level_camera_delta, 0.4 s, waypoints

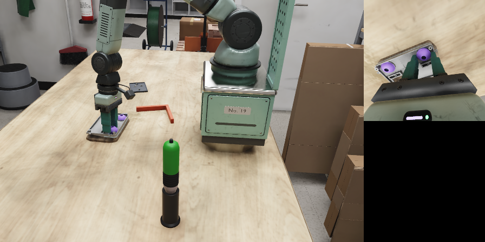R -233 522 917, -2 100 -10, -30 -10 -95, 34. Camera 563, 1 47 88, 100 -3 0

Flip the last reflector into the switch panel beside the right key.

R500504500500502502494
